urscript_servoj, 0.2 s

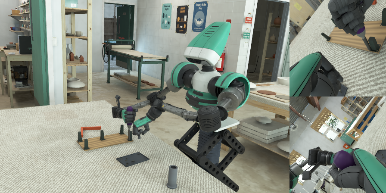R joints 26 43 -25 84 145 -85 -4, 403 -147 190, -71 70 12, 71 70 8, 0, tips 36 62 104, 20 35 72, 6 36 69, -9 32 63, -22 31 60. L joints 82 28 -92 113 40 -68 64, 448 -56 85, 0 1 -100, -87 50 0, 0, tips 21 -44 81, 17 -47 124, 6 -43 74, -10 -40 66, -22 -39 60. Torso joints 229. Base. Camera 1114 1171 686, -47 -84 -25, -88 48 5
servoj([0.4568, 0.7505, -0.4320, 1.4748, 2.5274, -1.4822, -0.0632]) # right
rq_move(255) # right
set_thumb([0.036, 0.062, 0.104]) # right
set_index([0.020, 0.035, 0.072]) # right
set_middle([0.006, 0.036, 0.069]) # right
set_ring([-0.009, 0.032, 0.063]) # right
set_little([-0.022, 0.031, 0.060]) # right
servoj([1.4343, 0.4887, -1.6128, 1.9725, 0.7036, -1.1810, 1.1115]) # left
rq_move(255) # left
set_thumb([0.021, -0.044, 0.081]) # left
set_index([0.017, -0.047, 0.124]) # left
set_middle([0.006, -0.043, 0.074]) # left
set_ring([-0.010, -0.040, 0.066]) # left
set_little([-0.022, -0.039, 0.060]) # left
set_torso([0.229])
set_base([0.000, 0.000, 0.0000])

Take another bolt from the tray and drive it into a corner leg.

servoj([0.4542, 0.7559, -0.4283, 1.4839, 2.5263, -1.4803, -0.0647]) # right
set_thumb([0.034, 0.065, 0.102]) # right
set_index([0.023, 0.045, 0.055]) # right
set_middle([0.005, 0.045, 0.057]) # right
set_ring([-0.010, 0.044, 0.054]) # right
set_little([-0.023, 0.041, 0.048]) # right
set_index([0.017, -0.048, 0.125]) # left
set_base([0.000, 0.000, 0.0001])
